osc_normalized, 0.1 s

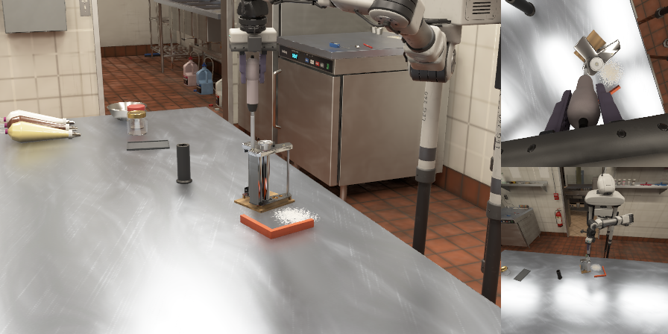R 679 -126 350, -3 -10 -99, -97 24 0, 35. Base. Camera 1286 1444 648, -34 -89 -30, -93 36 -1

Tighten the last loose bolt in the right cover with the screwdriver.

[0.000, 0.009, 0.000, -0.017, 0.000, -0.101, 0.54, 0.000, 0.000, 0.000]
